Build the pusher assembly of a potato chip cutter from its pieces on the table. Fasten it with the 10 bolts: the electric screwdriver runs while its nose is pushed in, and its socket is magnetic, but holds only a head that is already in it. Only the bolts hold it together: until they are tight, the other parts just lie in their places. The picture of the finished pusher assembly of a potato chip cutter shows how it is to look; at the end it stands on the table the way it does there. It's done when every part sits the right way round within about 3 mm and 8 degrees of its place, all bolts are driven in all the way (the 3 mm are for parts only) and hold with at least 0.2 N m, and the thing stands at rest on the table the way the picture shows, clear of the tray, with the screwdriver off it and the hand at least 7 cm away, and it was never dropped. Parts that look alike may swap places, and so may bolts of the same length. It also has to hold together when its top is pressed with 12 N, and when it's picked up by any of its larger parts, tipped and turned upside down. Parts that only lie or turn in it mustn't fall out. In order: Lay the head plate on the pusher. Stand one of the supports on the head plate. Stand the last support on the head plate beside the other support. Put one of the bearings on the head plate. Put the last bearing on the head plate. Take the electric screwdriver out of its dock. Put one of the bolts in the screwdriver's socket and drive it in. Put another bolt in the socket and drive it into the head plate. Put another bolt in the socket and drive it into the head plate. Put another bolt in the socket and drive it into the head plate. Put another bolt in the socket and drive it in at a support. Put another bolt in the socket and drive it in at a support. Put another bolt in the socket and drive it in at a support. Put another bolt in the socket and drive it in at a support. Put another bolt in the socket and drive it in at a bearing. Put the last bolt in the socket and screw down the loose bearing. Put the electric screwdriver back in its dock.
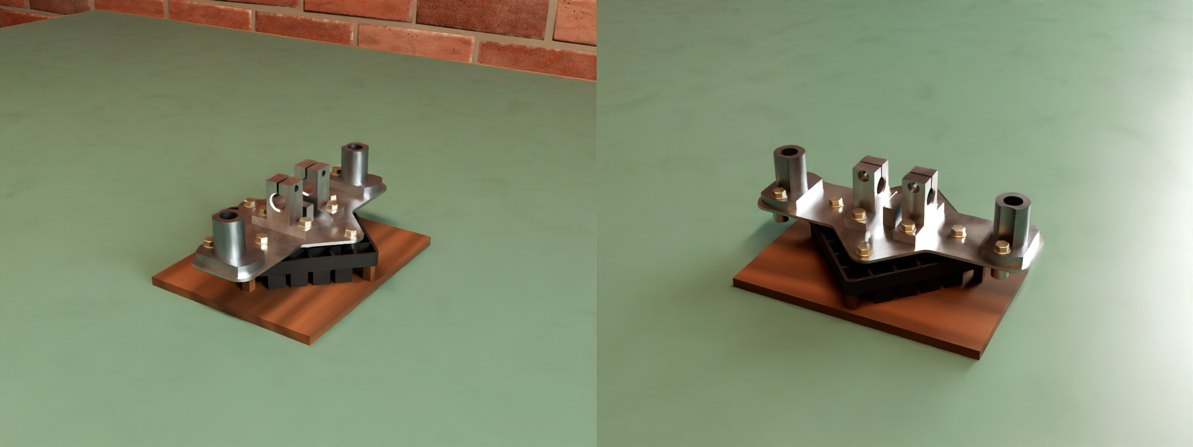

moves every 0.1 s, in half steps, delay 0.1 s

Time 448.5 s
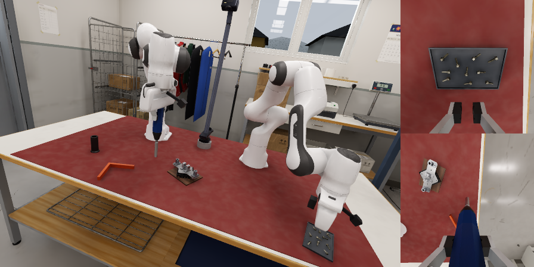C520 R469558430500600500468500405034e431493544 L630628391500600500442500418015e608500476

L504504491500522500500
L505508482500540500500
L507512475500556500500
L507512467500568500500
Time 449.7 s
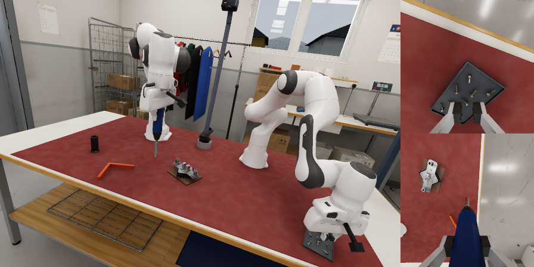C520 R469558430500600500468500405034e431493544 L634633379500600501400500498015e617509468

hold
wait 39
L499500498500500500494
L500508494
L499520490500502500500
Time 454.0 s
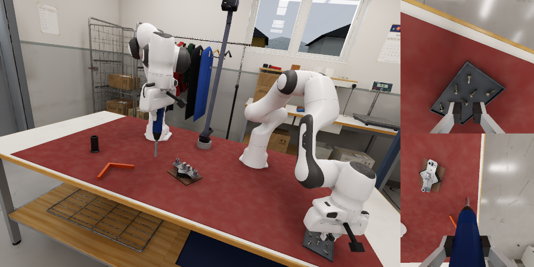C520 R469558430500600500468500405034e431493544 L634633378500600500400500498015e616509468

L499532488
L496536487
L497532488
L499522496
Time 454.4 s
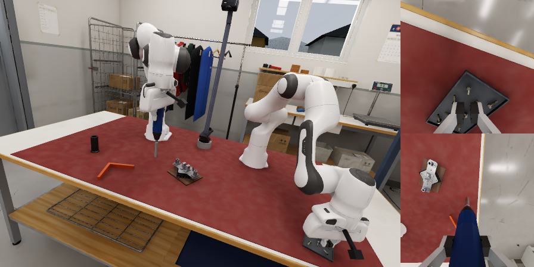C520 R469558430500600500468500405034e431493544 L633639376500600501400500499008e617514465

L500514500
L498510501
L498508501
L500506500
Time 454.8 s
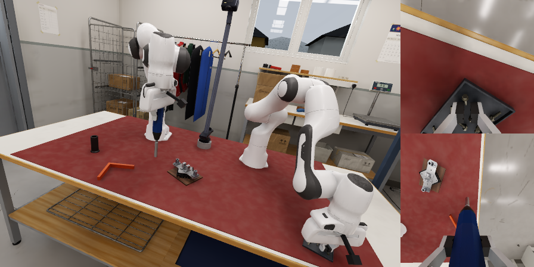C520 R469558430500600500468500405034e431493544 L633642375500600501400500499008e617516463

L501504502
L501504502
hold
hold
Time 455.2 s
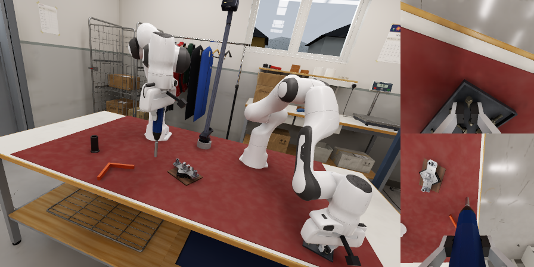C520 R469558430500600500468500405034e431493544 L633643375500600500400500499008e617517463

L500500500500500500492
hold
hold
hold
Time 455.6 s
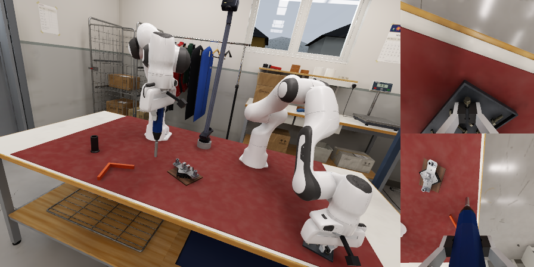C520 R469558430500600500468500405034e431493544 L633644375500600500400500499004e617517463

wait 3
L500498500
L500494500
L500478500
L500460500
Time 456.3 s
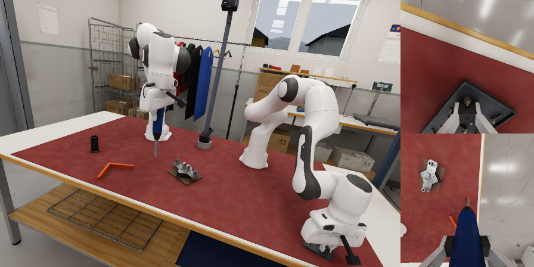C520 R469558430500600500468500405034e431493544 L633643376500600500400500499002e617516463

L501452496
L499460496
L500478500
L500492500
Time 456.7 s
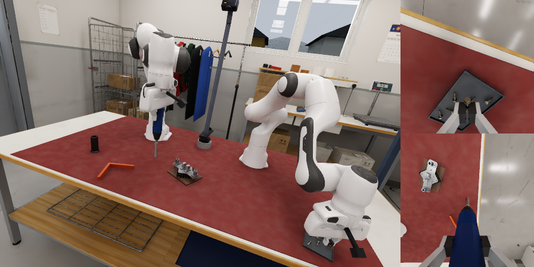C520 R469558430500600500468500405034e431493544 L633634375500600500400500499002e617512466

hold
hold
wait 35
L493498504501492502500
L484496509504482505500
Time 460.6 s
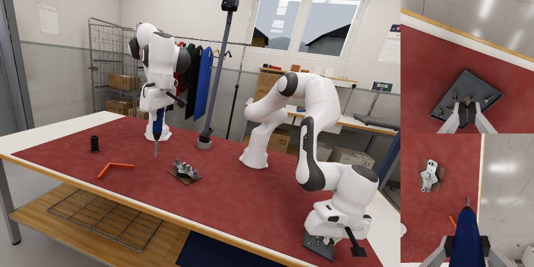C520 R469558430500600500468500405034e431493544 L633634375500600500400500498002e617511466

L470490517507464508500
L460488526512448511500e479484513
L449484532514436513500
L442484536518430511500
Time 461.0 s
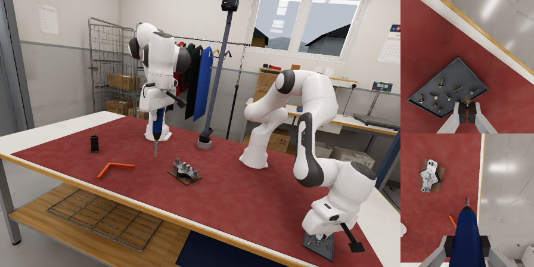C520 R469558430500600500468500405034e431493544 L627632379493600504404495473002e615509468

L438484537522426512500
L434484538526426511500
L438484537528426511500
L437482535529426508500
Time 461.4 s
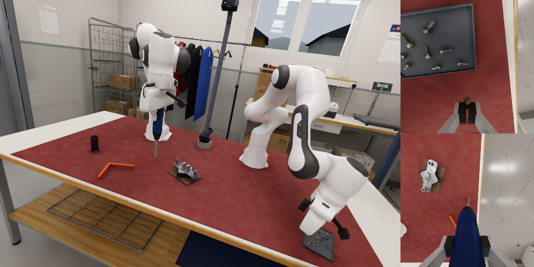C520 R469558430500600500468500405034e431493544 L612628387479597513438497422002e610505472

L438482537533428507500
L437482535535430504500
L440484536538430503500
L438482537540432503500
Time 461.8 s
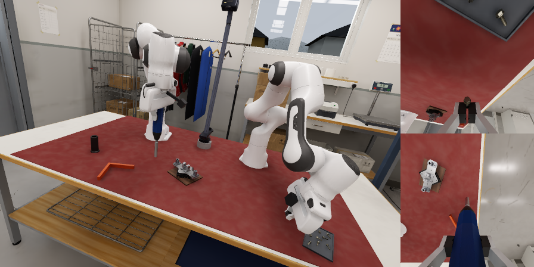C520 R469558430500600500468500405034e431493544 L599625395466592521488518402002e607501475

L436480538542434500500
L436480538544434500500
L437480535547436497500
L441480534549438496500
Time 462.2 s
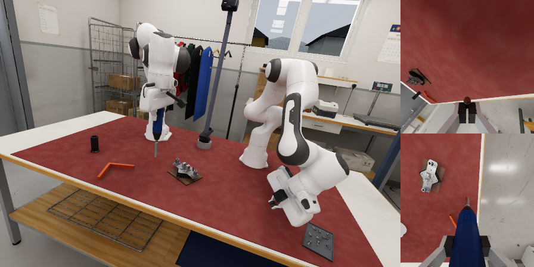C520 R469558430500600500468500405034e431493544 L586621403453584528535547419002e604499478

L440482536551440496500
L438484539553442495500
L429486542557444496500
L421488544560448497500
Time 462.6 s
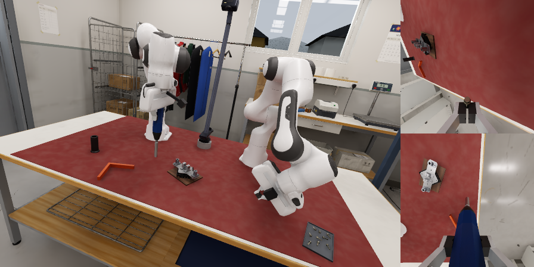C520 R469558430500600500468500405034e431493544 L572617410442574535565568465002e602497480

R509498504 L416492548562452497500
R524498510 L417496549563454496500e476508497
R549500517 L413496551567458495500
R569502521 L413496553570460496500
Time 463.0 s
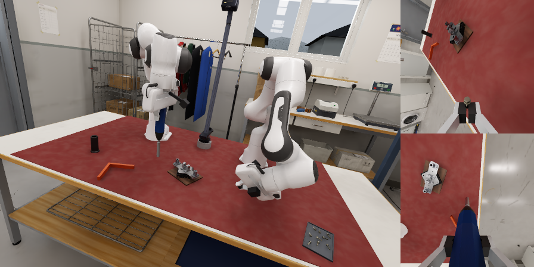C520 R472558432500600500468500405034e431492544 L554615420430557542570568523002e598498480

R588504528 L411494553572464496500
R595504533 L413494553573468493500
R602504535500498500500 L413498551572474491500
R601504533 L415500550571478492500
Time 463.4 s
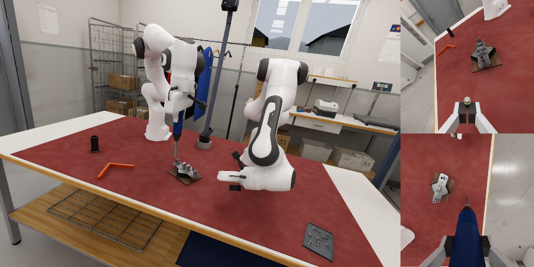C520 R491559438500600500468500405034e436492544 L535614431420536548560538570002e594500478

R592506529 L418500549561484495500
R578510523 L423496543547488497500
R555514517 L434496538529494498500
R532518511 L445498533514498498500
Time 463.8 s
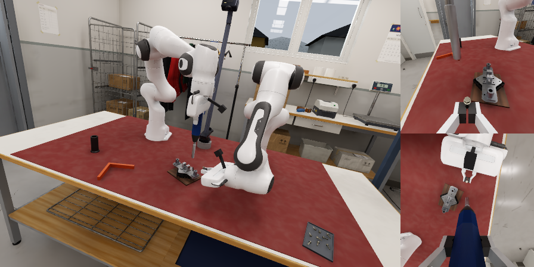C520 R509561444499600500468500405034e441493542 L518614440416519551552503585002e589504476

R512518505 L463500523
R502514501 L478500517
R498506501 L490500509
L495500504
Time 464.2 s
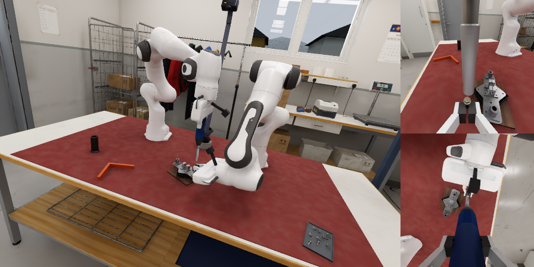C520 R512565445500600500468500405034e442494541 L511613445416518551552500586002e586504477

hold
hold
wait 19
R500500500
R500504500
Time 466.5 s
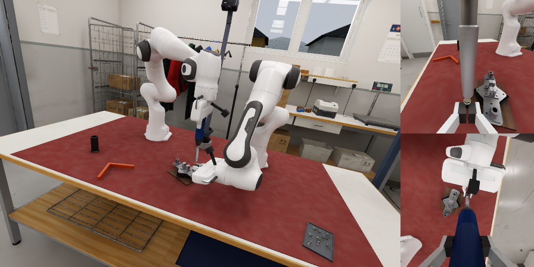C520 R511565445500600500468500405034e442494541 L511614445416518551552500586002e586504477

R500510500
R500514500
R501514502
R499510502 L500498500
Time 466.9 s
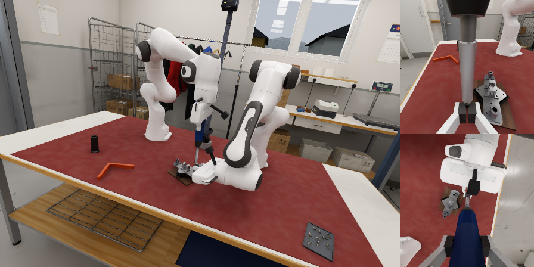C520 R511567445500600500468500405034e442494541 L511614445416518551552500586002e586504477

R500508500 L500498500
R500512500
R500512500
R498512501
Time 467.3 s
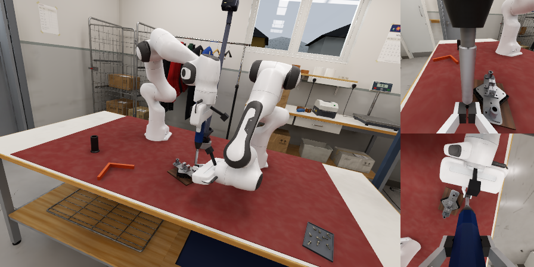C520 R511569445500600500468500405034e442494540 L511614445416518551552500586002e586504477

R498508501
hold
R499500502
R499498502
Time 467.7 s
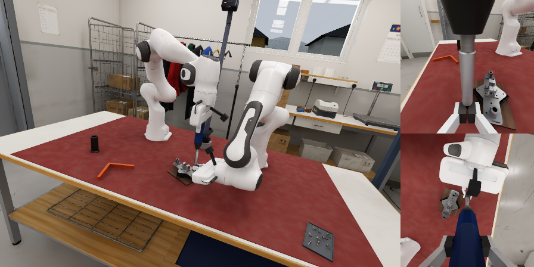C520 R511570445500600500468500405034e441495540 L511614445416518551552500586002e586504477

hold
hold
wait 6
R500500500
hold
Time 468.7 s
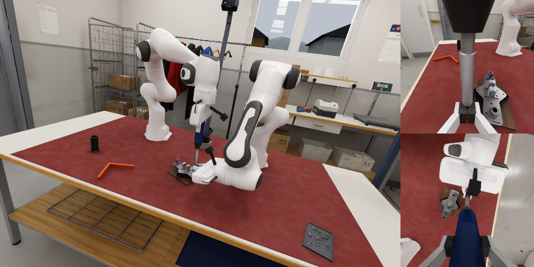C520 R511569445500600499468499405034e441494541 L511614445416518551552500586002e586504477

hold
hold
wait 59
L500500500500498500514
hold
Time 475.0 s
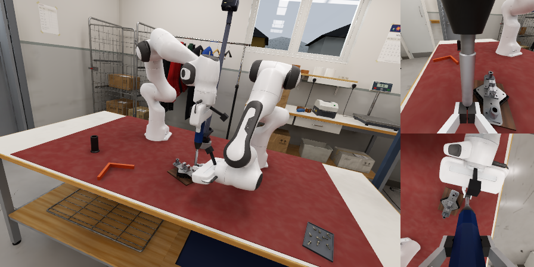C520 R511569445500600499468500405034e441494541 L511613445416518551552500586002e586504477

hold
hold
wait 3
R498496501
R493496506 L502500499
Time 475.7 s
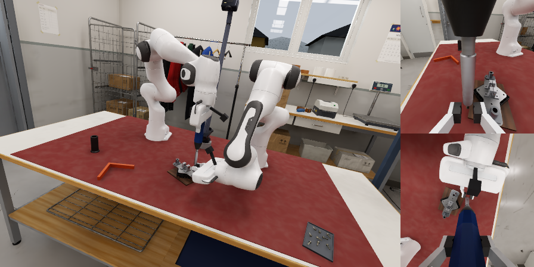C520 R511570445500600500468500405034e441494541 L511613445415518550551500586016e586504477

R486496515e490490515 L510502497
R479498527500502500500 L516502499499498496500
R470504546500504500500 L520504511497494490500
R468508568500504500500 L515506531493488483491
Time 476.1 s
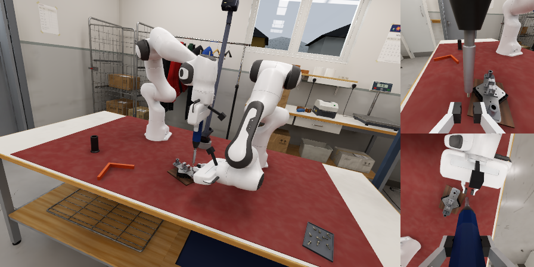C520 R509569447500600500468500405034e440492544 L512614445415518550551500586016e586504477

R466514583500506500500 L509512558489478476500
R466516591502506499500 L500514577488474472500
R464518592502506501500 L486516581488474474500
R462520584501506502500 L475520572489476478500
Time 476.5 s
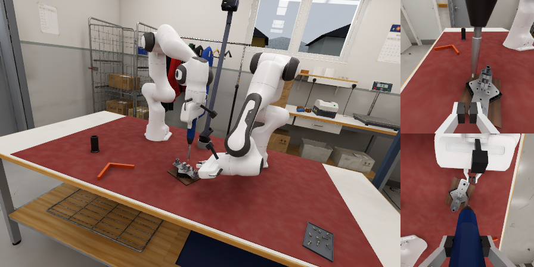C520 R501573465501600500464500407034e445483564 L514616456413534536538498593003e587494489

R468524568 L464522556493484483500
R479528548501504502500 L459524539497490490500
R489538526501502502500 L461522522
R497542511 L469520513
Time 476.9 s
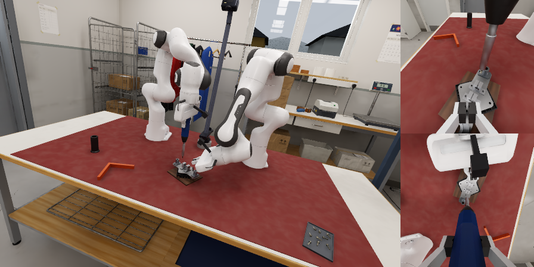C520 R495578478500600500462500408034e455481582 L509620467414546523526499597003e583492497

R499542504 L479514506
R501534502 L490508503499500498500
R501526502
R500514500 L498500501
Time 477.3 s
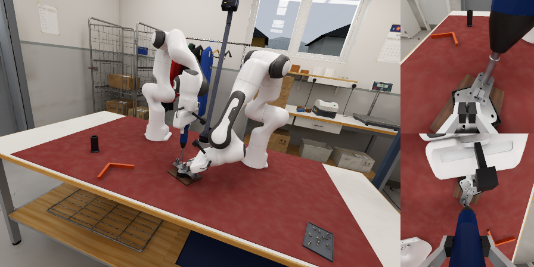C520 R494588481500600500461500408034e453481578 L503624469414547522525499597003e580494495

hold
R500500500
hold
hold
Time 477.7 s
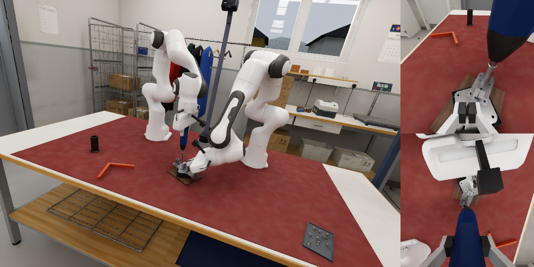C520 R494590481500600500461500408034e452481576 L502624469415547522525499597003e580494495

hold
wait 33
R499500498 L500502500
R499502496 L502504499
R499504498 L502506499
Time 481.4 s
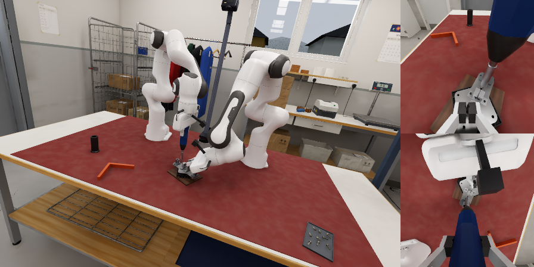C520 R494590481500600500461500408034e452481576 L502624469415547522525499597003e580494495

R499506498 L502506499
R500508500 L500506500
R500506500 L500506500
R500502500 L498506501
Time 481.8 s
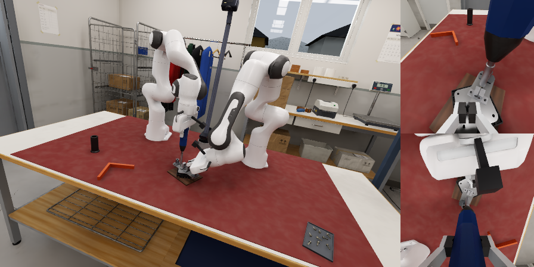C520 R494592480500600500461500408034e451481574 L503625469415547522525499597003e579495494

hold
L500502500
R500498500 L500502500
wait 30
R500500500
R500504500
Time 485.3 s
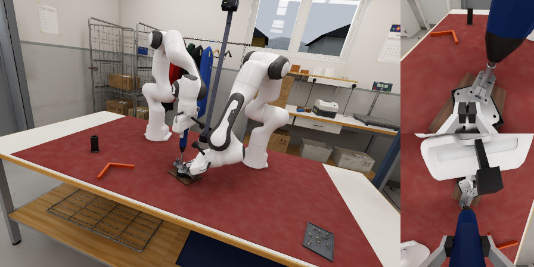C520 R494592480500600500461500408034e450481573 L502626469414547522525499597003e579495493

R500506500
R500508500
R501508502
R501508502
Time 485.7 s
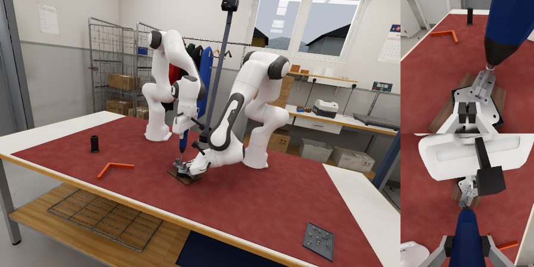C520 R494594480500600500461500408034e449482572 L502626469414547522525499597003e579495493

R501508502
R500508500
R498508501
hold
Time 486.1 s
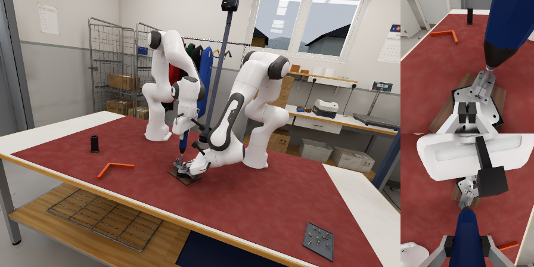C520 R494594481500600500461500408034e449482571 L502626469414547522525499597003e579495493

hold
R501506502
hold
R501508502
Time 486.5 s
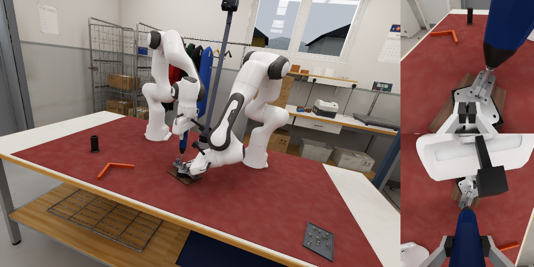C520 R494595480500600500461500408034e449482571 L502626469414547522525499597003e579495493

hold
hold
hold
R501508502
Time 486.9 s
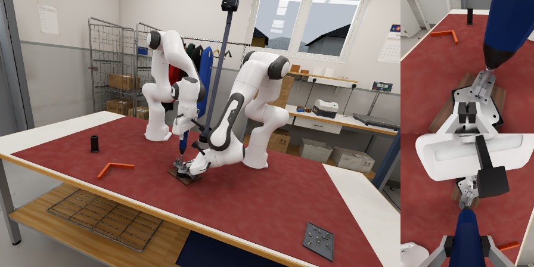C520 R494595480500600500461500408034e449482571 L502626469414547522525499597003e579495493

hold
hold
hold
R501508502
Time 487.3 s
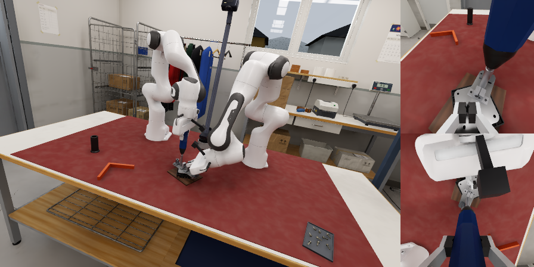C520 R494595480500600500461500408034e448482570 L502626469414547522525499597003e579495493

hold
R499508502
hold
R498508501
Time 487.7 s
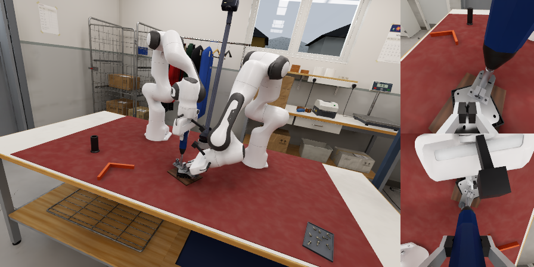C520 R494595480499600500461500408034e448482570 L502626469414547522525499597003e579495493

hold
hold
R501508502
hold
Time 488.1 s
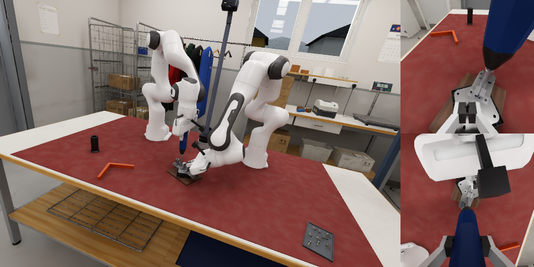C520 R494596480500600500461500408034e448482570 L502626469414547522525499597003e579495493

hold
hold
hold
hold
